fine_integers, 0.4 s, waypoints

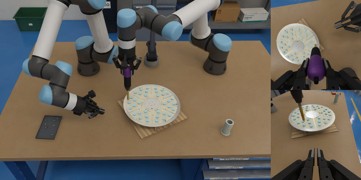R 524 -295 118, -21 74 -64, 96 27 0, 6. L 426 -157 292, 1 -1 -100, -14 -99 1, 35. Camera 1305 -138 1034, -71 2 -70, 2 100 0
52419,-29521,11816,-14258,-18777,-6689,599,42597,-15678,29158,31282,-2148,103,3491

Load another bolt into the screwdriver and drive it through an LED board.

51425,-38573,10077,-17651,-19803,-5323,800,41547,-16215,26704,31261,-2154,13,2516
